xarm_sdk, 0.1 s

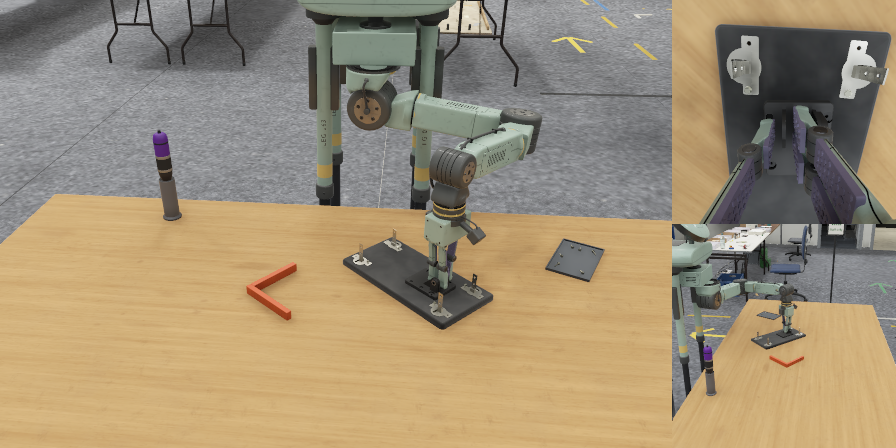R 643 171 44, 0 0 -100, 73 -69 0, 17. Base. Camera 1743 63 788, -86 -9 -50, -10 100 -1
arm.set_servo_cartesian([643.2, 171.5, 44.4, 179.9, 0.0, 46.8])
arm.set_gripper_position(120)
base.move(0.0, 0.0, 0.0)

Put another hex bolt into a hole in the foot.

arm.set_servo_cartesian([643.6, 170.5, 54.4, 179.9, 0.0, 46.8])
